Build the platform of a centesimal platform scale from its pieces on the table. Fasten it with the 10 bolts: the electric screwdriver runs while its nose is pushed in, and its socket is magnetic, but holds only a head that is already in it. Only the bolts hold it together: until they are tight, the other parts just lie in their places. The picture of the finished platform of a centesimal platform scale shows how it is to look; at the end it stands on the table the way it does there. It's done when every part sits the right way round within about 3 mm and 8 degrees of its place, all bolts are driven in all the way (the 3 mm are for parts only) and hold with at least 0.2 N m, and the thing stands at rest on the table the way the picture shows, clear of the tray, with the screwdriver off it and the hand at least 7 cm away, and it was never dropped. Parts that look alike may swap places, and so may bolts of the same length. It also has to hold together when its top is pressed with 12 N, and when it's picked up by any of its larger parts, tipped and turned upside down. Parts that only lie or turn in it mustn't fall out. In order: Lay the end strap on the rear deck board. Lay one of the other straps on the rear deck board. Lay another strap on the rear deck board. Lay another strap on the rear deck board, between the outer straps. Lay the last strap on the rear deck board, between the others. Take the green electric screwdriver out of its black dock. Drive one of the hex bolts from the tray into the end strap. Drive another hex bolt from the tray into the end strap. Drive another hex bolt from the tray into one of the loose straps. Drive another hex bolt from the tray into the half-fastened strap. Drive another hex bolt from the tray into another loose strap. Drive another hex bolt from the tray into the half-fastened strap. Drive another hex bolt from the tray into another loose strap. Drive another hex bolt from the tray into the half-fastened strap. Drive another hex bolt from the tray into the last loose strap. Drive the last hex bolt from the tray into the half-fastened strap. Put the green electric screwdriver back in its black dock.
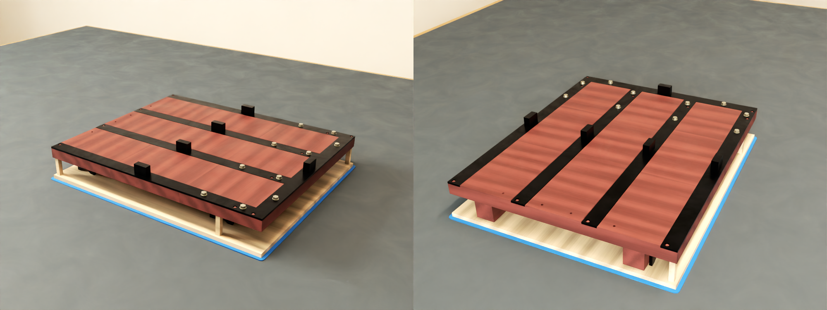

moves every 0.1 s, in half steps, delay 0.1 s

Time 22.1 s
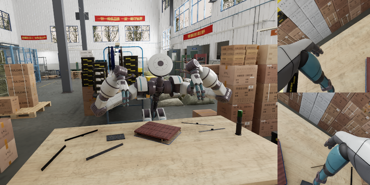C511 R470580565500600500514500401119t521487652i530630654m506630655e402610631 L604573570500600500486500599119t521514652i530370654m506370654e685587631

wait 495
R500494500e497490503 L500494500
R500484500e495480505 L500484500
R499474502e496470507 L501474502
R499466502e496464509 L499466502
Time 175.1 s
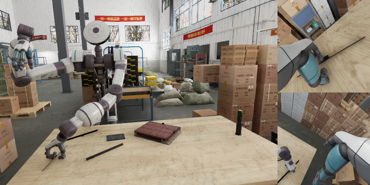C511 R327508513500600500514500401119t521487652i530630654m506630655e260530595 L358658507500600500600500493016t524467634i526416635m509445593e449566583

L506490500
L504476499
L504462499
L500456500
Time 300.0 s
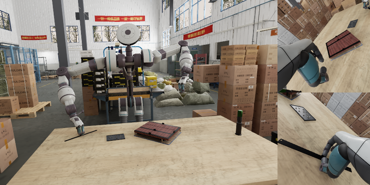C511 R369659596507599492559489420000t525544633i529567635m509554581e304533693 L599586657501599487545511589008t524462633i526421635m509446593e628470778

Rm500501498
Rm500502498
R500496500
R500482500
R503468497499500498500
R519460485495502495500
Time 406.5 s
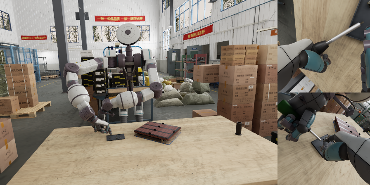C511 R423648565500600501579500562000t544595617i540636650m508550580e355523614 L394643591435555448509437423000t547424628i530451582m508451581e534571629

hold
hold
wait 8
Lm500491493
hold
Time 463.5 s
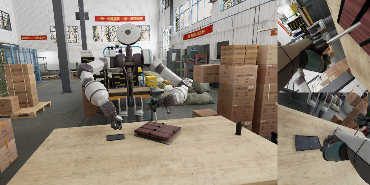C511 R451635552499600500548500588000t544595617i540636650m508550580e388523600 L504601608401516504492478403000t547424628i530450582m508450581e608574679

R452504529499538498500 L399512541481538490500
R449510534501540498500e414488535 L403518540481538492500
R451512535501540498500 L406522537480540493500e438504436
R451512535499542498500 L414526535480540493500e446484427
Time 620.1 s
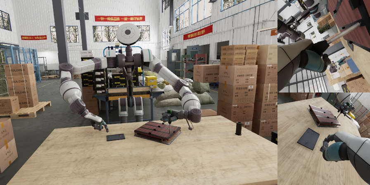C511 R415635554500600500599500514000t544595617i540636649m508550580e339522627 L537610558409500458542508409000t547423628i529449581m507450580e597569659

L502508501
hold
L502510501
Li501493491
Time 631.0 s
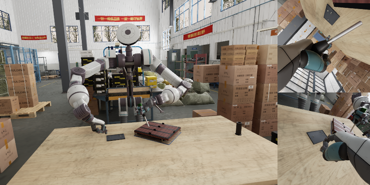C511 R422636539500600501569500572000t544595617i540636649m508550580e371531608 L493597563463492407588466468000t547423628i529449581m508450580e611577688

R510502497500492500500 L482502503501494496500i502493492
R510502497500494500500 L476500502499496498500
R510504497500494500500 L476500502499496498500
R510504499500494500500 L484504502501494496500
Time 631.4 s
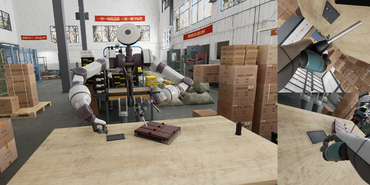C511 R424636539500600501566500575000t544595617i540636649m508550580e375532606 L489596563467490406589464473000t548423628i530449581m508450580e614567679

R508502498500494500500 L491500498501494496500
R508502498500494500500 L487504499503494495500
R516506500501490502500 L476508502502490493500
R531504500501484502500 L456506497497484490500
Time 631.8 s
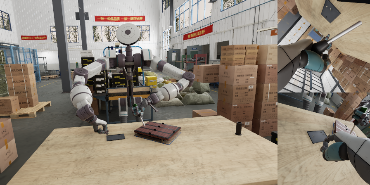C511 R426637538500600501562499578000t544595617i540636649m508550580e378533605 L486597563471491405590462477000t548423628i530449581m508450580e615552667

R543508499500478500500 L437514496498478486500e437472411
R550512503500474500500 L427518496498472484500i501493492m499494494e423508421
R565512512500466500500 L410522495499466480500e396552428
R583514524500460500500 L387530494500458475500e360602439
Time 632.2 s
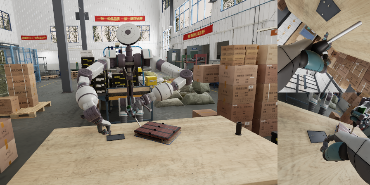C511 R434638538500600501550499587000t544595617i540636649m508550580e387534603 L475599562485489402588454492000t548423628i530449581m508450580e604548651

R591518538501458502500 L381538494501454473500e334632459
R587516548499458502500 L386540491503454472500i500493491m500495494e322636482
R576516554498460501500 L397544486503454472500e315626503
R568518563500462500500 L407552483506454474500
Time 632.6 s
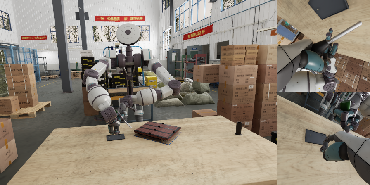C511 R452642545499600501522500598000t544595617i540636649m508550580e400535600 L454607559512487402576438518000t548423628i530449581m507450580e572571642

R559520567502464499500e528494495 L418562480510454475500
R550518564502466499500 L433566474512454474500
R535516553500472500500 L454572475513458478500i501493492m501495494
R522512538500482500500 L477566483511468485500
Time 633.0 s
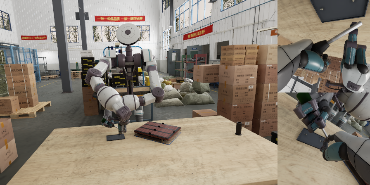C511 R465646559499600500495500600000t544595617i540636650m508550580e406534599 L439619554541485410553424536000t547423628i529449581m507450580e534585641

R511504520 L494550493508480492500
R504500509502498499500 L501534498i502493492
L502522499
R501502502 L502512499505500503500
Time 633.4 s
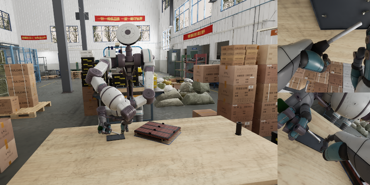C511 R468647564500600500486500599000t544595617i540636650m508550580e406534599 L436629552553484417540418541000t547423628i530449581m508450580e517588643

hold
hold
Lm500495495
hold
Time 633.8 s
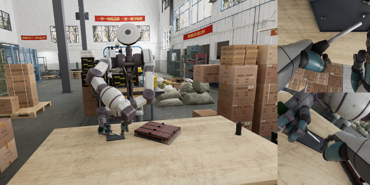C511 R468647564500600501486499599000t544595617i540636650m508550580e406534599 L436631552554486417541418540000t548423628i530449581m508450580e517588643

hold
hold
Li501493492
hold
hold
hold
Li500493492
hold
hold
Lm500496495
hold
hold
Li501493491
hold
hold
Lm500496496
hold
Li502493491
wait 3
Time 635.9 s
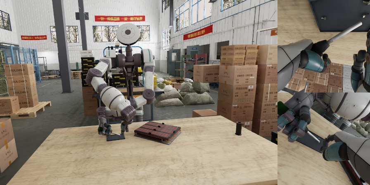C511 R468647564500600501486499599000t544595617i540636650m508550580e406534599 L437631552554486417541418540000t548423628i530449581m507450580e517588643

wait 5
Li501493492
hold
hold
Lm500497495
hold
Li500493491
hold
hold
hold
hold
Lm501497496
hold
Li501493492
hold
hold
hold
hold
Li502493491m500496496
hold
hold
hold
hold
R500502506 L501500502
R498504515 L501500504i501493492m499497496
R495510522 L503502505
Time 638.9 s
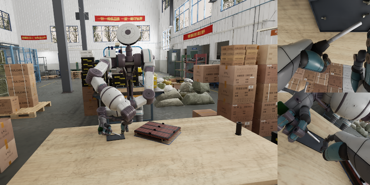C511 R468648565500600501486499599000t544595617i540636650m508550580e406534599 L437631552554486417541418540000t548423628i530449581m508450580e517588643

R495516522 L502502508
R494524518 L502506508
R495526514 L502506506i500493492
R498524509 L502506501
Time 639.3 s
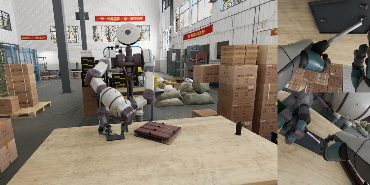C511 R467651569500600501486499599000t544595617i540636650m508550580e404536599 L437632554554486417541418540000t548423628i530449581m507450580e518589644

R500522506 L500506500
R501520502 L501506502
R500514500 L502506501m501497496
L504504501
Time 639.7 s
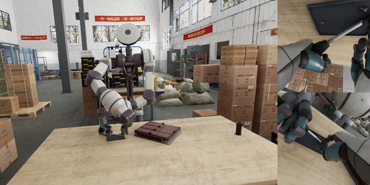C511 R466656570499600501486499599000t544595617i541636649m508550580e405539600 L437634554554486417541418540000t547423628i529449581m507450580e518590645

R500506500i499499501 L504502501502500501500i501493491
L505500503
L505498503
L505498503
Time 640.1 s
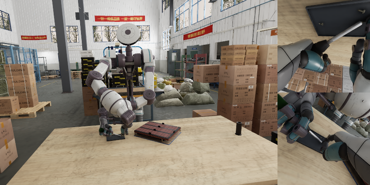C511 R466656570499600502486498599000t544595617i540637649m508550580e406539600 L438634554554486417541418540000t547423628i529449581m508450580e519590645

L502496501i502493491
Ri500498501 L502498501
L502498501
R502500501 L502496499
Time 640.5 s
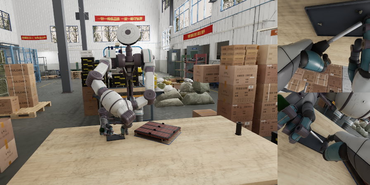C511 R466656570499600502486498599000t544595617i540637649m508550580e406539600 L439634555554486417541418540000t547423628i530449581m508450580e519590645

R503494503
R506484498 L498492499
R506472490 L496486499
R506468482 L493482498
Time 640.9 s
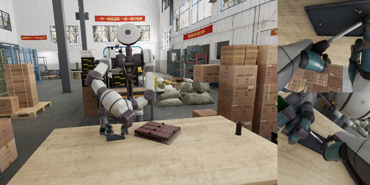C511 R467655570499600501486499599000t544595617i540635650m508550580e405538600 L439634555554487417541418540000t548423628i530449581m508450580e520590645

R502472477i500501499 L493486498
R502480477 L493490498i501493492
R503484479 L495492497
R500490485 L495494497
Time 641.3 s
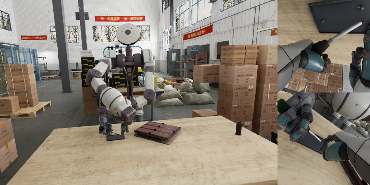C511 R468649566500600501486499599000t544595617i540636650m508550580e405535599 L438631554554486417541418540000t548423628i530449581m508450580e519589644

Li500493491m499497496
L500498500
hold
hold
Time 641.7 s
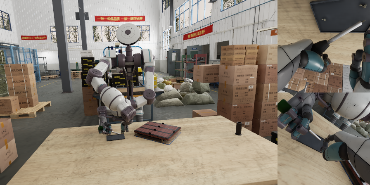C511 R468648564500600501486499599000t544595617i540636649m508550580e406535599 L437630554554486417541418540000t547423628i530449581m507450580e518589644

hold
hold
Lm501497496
hold
hold
Li501493492
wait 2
Li502493491
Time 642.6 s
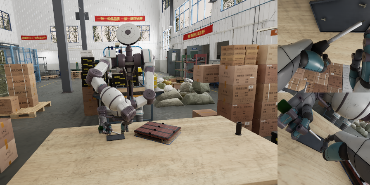C511 R468648564500600501486499599000t544595617i540636649m508550580e406535599 L437630554554486417541418540000t547423628i530449581m508450580e518589644

hold
hold
hold
hold
hold
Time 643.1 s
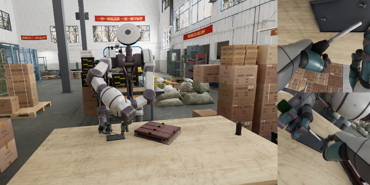C511 R468648564500600501486499599000t544595617i540636649m508550580e406535599 L437630554554486417541418540000t548423628i530449581m508450580e518589644

hold
hold
Li500493492m499496496
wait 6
Lm501497496
hold
Li502493491
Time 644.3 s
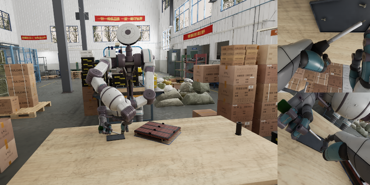C511 R468648564500600501486499599000t544595617i540636649m508550580e406535599 L437630554554486417541418540000t547423628i529449581m507450580e518589644

hold
hold
hold
hold
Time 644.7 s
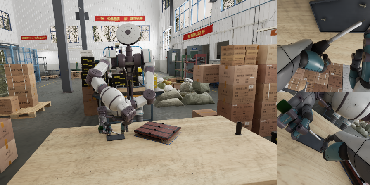C511 R468648564500600501486499599000t544595617i540636649m508550580e406535599 L437630554554486417541418540000t548423628i530449581m508450580e518589644

hold
hold
Li501493491
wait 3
Li500493491m499497496
hold
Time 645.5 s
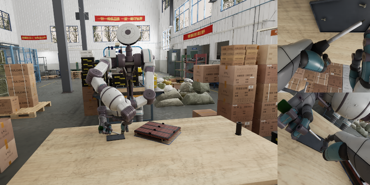C511 R468648564500600501486499599000t544595617i540636649m508550580e406535599 L437630554554486417541418540000t548423628i530449581m508450580e518589644

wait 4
Lm501497496
Li501493491
hold
hold
hold
Li502493491
